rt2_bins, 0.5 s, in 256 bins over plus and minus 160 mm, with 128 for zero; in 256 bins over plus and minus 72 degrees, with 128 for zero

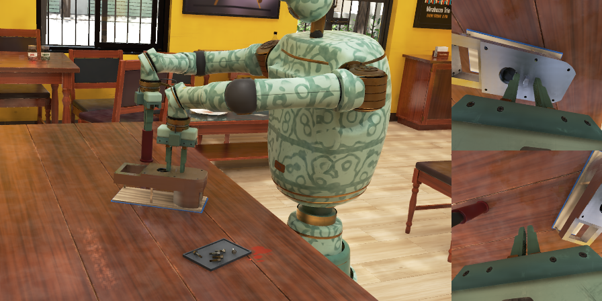R 459 -342 931, 1 0 -100, 0 100 0, 5. L 441 -112 868, 0 0 -100, -85 52 0, 30. Base. Camera 1017 1432 1423, -41 -87 -29, -91 41 8

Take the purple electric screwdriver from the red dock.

0 127 123 139 128 128 131 238 128 128 133 128 128 128 186 128 128 128
